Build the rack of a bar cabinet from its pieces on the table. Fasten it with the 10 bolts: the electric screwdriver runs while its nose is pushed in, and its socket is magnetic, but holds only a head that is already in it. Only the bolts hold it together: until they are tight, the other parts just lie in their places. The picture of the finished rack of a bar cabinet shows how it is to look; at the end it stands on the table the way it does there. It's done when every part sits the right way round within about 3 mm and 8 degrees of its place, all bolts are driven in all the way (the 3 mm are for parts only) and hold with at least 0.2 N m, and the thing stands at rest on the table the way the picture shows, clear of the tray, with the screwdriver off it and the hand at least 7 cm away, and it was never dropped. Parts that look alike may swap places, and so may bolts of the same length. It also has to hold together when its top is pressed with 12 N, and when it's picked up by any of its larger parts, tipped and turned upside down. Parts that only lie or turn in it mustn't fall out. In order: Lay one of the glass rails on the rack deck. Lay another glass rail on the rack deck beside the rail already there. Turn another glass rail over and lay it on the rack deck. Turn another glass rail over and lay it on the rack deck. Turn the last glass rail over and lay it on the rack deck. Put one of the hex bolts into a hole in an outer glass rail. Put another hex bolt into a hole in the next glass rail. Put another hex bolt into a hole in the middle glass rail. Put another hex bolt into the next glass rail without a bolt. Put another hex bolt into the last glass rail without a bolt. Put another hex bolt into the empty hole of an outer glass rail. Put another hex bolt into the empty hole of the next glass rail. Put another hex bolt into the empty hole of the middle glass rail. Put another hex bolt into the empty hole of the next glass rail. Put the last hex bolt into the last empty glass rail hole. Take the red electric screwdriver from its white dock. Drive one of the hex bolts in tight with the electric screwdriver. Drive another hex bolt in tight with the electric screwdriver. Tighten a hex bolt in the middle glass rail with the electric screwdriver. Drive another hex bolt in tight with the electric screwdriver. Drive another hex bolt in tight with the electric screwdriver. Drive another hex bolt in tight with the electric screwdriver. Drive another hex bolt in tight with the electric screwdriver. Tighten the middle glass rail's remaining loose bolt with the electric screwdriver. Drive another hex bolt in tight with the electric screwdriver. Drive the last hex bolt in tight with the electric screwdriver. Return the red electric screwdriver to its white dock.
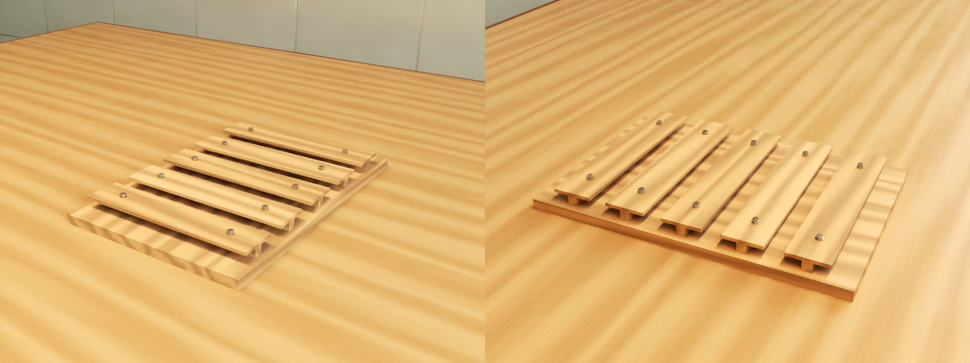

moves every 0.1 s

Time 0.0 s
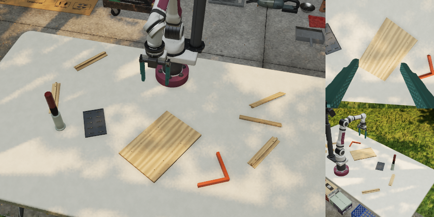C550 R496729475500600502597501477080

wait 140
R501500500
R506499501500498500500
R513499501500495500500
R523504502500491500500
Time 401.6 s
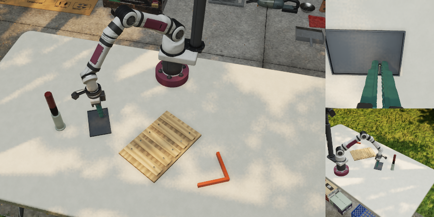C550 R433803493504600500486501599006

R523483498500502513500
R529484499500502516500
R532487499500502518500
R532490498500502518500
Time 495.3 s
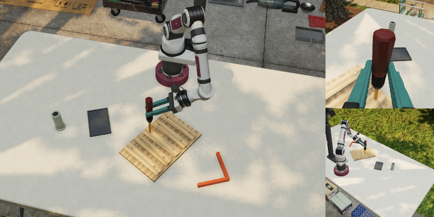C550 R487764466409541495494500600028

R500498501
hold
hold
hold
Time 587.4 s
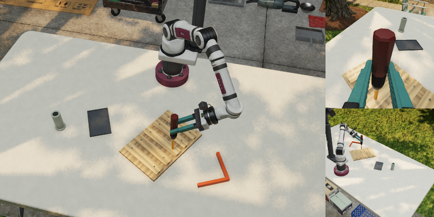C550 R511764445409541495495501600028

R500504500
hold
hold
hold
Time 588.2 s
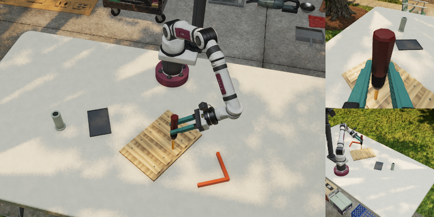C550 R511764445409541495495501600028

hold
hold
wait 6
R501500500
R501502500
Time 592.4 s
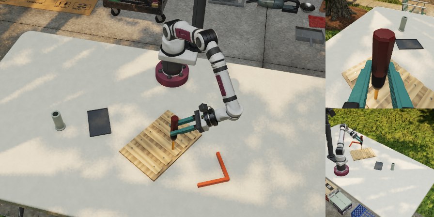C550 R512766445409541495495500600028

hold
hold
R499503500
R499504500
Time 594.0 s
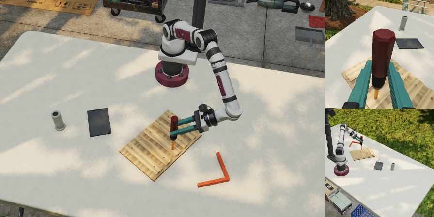C550 R512767445409541495495501600028

hold
hold
hold
R499504500
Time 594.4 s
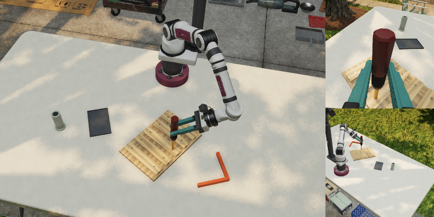C550 R512767445409541495495500600028

hold
hold
hold
R499503501
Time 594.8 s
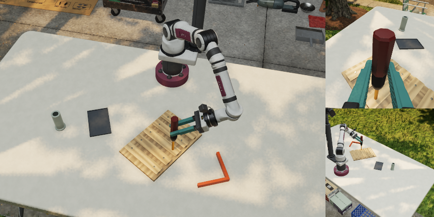C550 R512767445409541495495500600028

hold
hold
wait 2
R500502501
R500499501499500500500
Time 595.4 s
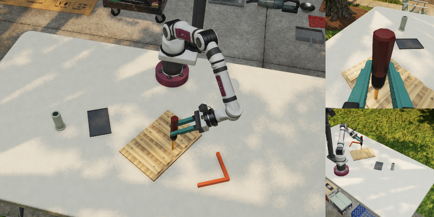C550 R512767445409540495495501600028

R499498504497500500500
R499499509493500499500
R499501515488501499500
R499503520485501499500
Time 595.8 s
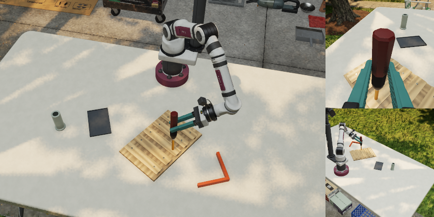C550 R511766449409540489494514599028

R499504523483501499500
R499505523483501499500
R499505520485501498500
R499504515488502498500
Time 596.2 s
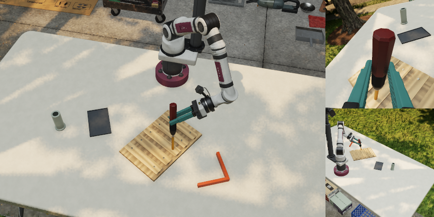C550 R511768458410538479494538592028

R500502511492501499500
R500497507
R500495504
R500496502500501500500
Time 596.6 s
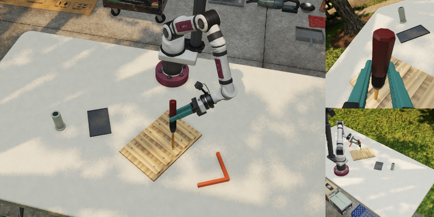C550 R511767461410537478495542591028

hold
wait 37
R500499500
R502493499502500500500
R504486497505500501500
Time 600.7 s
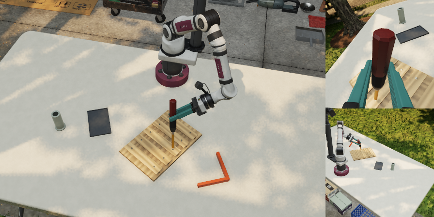C550 R511766461410537479496541591028

R509481495510500501500
R513480493515500501500
R516484492518500502500
R516489492518500502500
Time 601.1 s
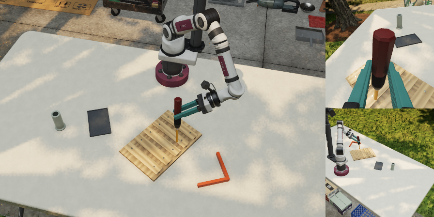C550 R516759458409540487496521598028

R514493493516499501500
R511496494513499501500
R507499495508499501500
R503501497504499501500
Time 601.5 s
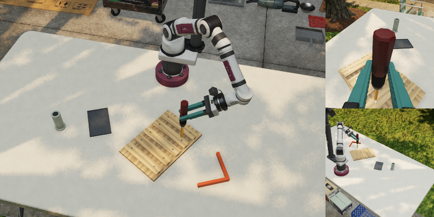C550 R521757455409541495495502600028

R501501499
R500501500500500500500
R500500500
hold
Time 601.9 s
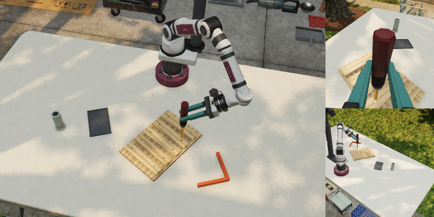C550 R521757455409541495495501600028

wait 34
R500500500
R500504500
R501508501
R501509501
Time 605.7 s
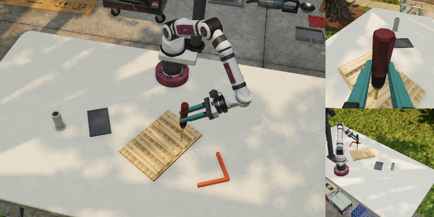C550 R521760455409540495495501600028

R501508501
R500506500
R500505500
R500504500
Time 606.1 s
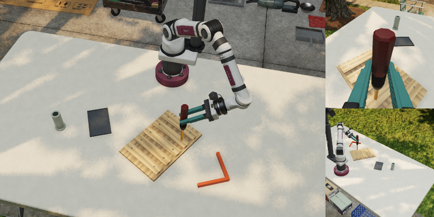C550 R521763455409541495495501600028

R500503500
R500503500
R500503500
R500503500
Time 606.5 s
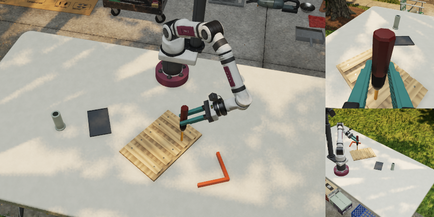C550 R521764455409541495495501600028

R500503500
R500503500
hold
hold
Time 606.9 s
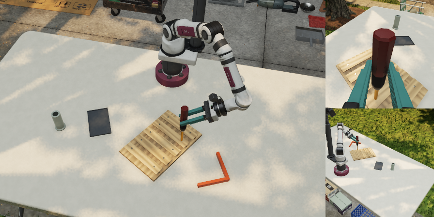C550 R521764455409540495495501600028

hold
R500500500
R499498500
hold
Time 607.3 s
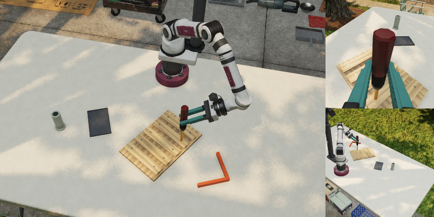C550 R521764455409540495495501600028

hold
hold
hold
hold
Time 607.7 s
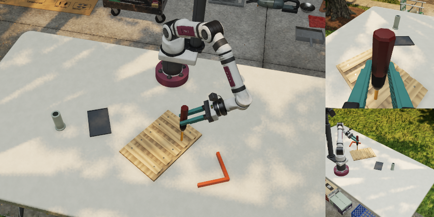C550 R521764455409540495495501600028

hold
hold
hold
hold
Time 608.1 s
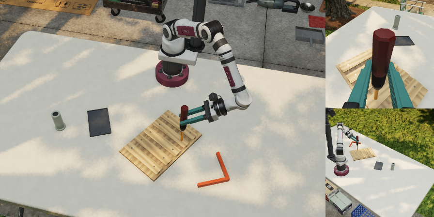C550 R521764455409540495495501600028

hold
hold
R500500500
R500498500
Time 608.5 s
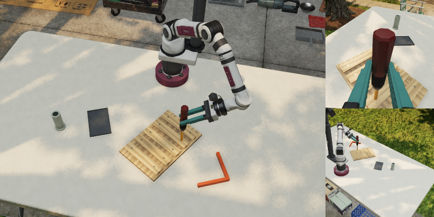C550 R521764455409540495495501600028

R500497501
R500497500
R500498500
hold
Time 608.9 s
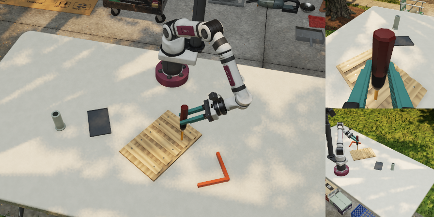C550 R521763456409541495495501600028

R500501500
R501502500
R500503500
R500503500
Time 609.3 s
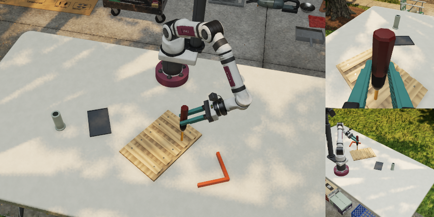C550 R521764455409541495495501600028

R500503500
R500503500
hold
hold
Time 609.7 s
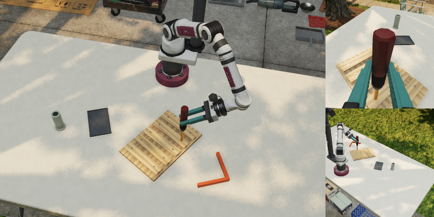C550 R521765455409541495495501600028

R500500500
R500498500
R499497500
hold
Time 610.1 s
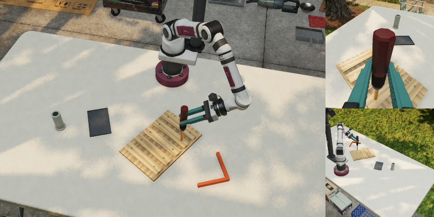C550 R521764455409541495495501600028

hold
hold
hold
hold
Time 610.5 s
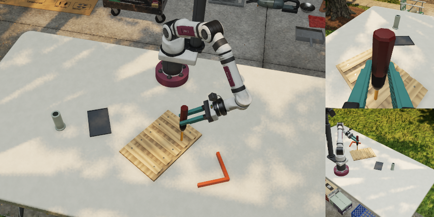C550 R521764455409541495495501600028

hold
hold
hold
hold
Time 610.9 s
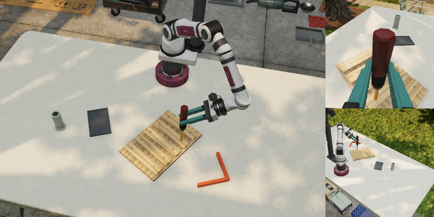C550 R521764455409541495495501600028

hold
hold
R501501500
R501503500
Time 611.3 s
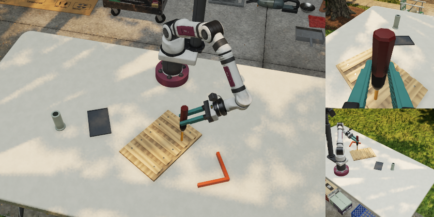C550 R521764455409541495495501600028

R501503500
R500503500
R500504500
hold
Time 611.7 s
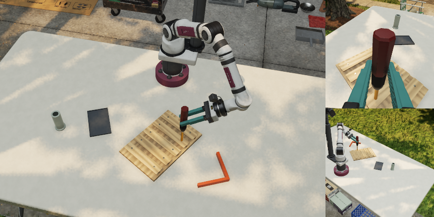C550 R521765455409540495495501600028

hold
hold
hold
hold
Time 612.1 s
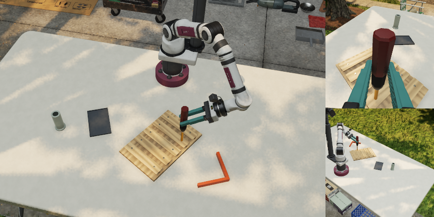C550 R521765455409540495495501600028

hold
R500503500
hold
hold
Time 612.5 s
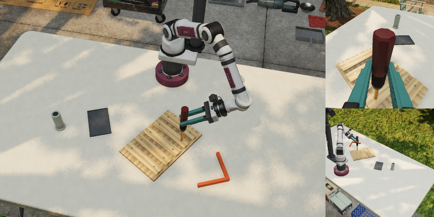C550 R521765455409540495495501600028

hold
hold
hold
R500503500
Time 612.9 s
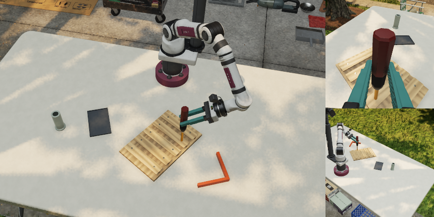C550 R521765455409540495495501600028

hold
hold
hold
hold
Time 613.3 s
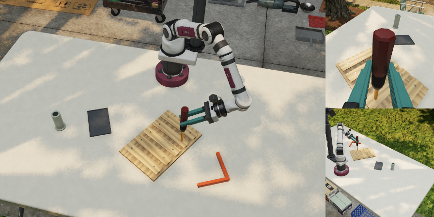C550 R521766455409540495495501600028

hold
R499503500
hold
hold
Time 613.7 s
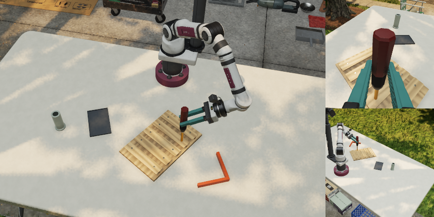C550 R521766455409540495495501600028

R500502501
hold
hold
R500503500
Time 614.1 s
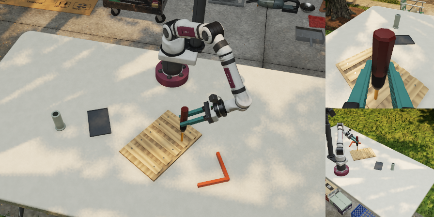C550 R521766456409540495495501600028

hold
hold
hold
hold
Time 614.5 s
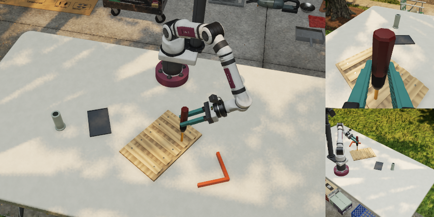C550 R521766456409540495495501600028

hold
hold
R499503500
hold
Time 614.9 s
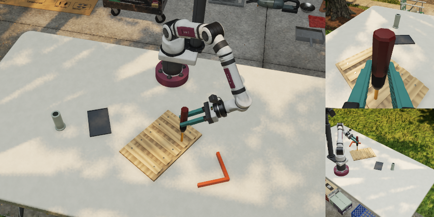C550 R521766455409540495495501600028

hold
hold
hold
hold
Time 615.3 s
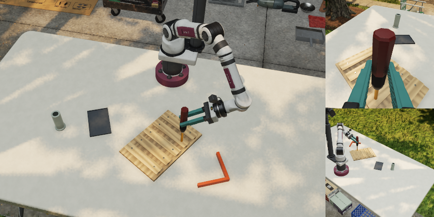C550 R521766455409540495495501600028

R500503500
hold
hold
hold
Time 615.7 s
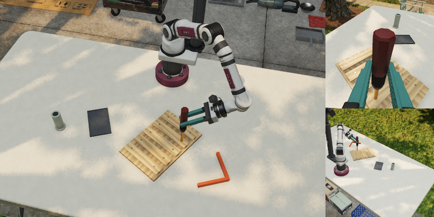C550 R521766455409540495495501600028

hold
hold
hold
R500503501
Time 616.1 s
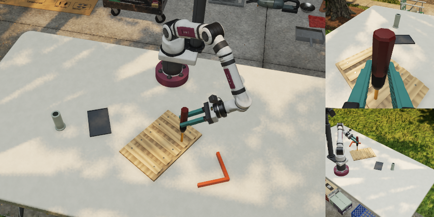C550 R521767455409540495495501600028

hold
hold
hold
hold
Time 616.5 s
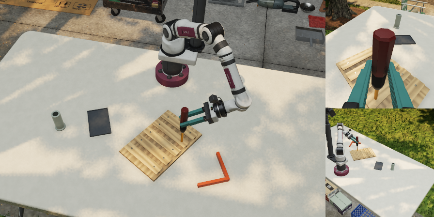C550 R521767456409540494494501600028

hold
R500503500
hold
hold
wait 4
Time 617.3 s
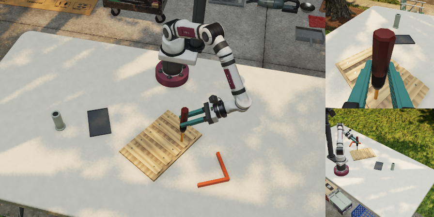C550 R521767455408540495495501600028

R499500501
R499497502499500499500
R499498507495500499500
R500501512490500499500
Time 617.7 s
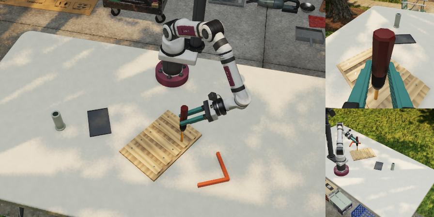C550 R521766457409540492494507600028

R500502518486501499500
R499503521483501499500
R499505522483501498500
R499506520484501498500
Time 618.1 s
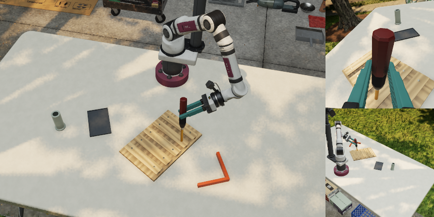C550 R521767466409538481494531595028

R499505517487502499500
R499503513491501499500
R499499509495501499500
R500495505
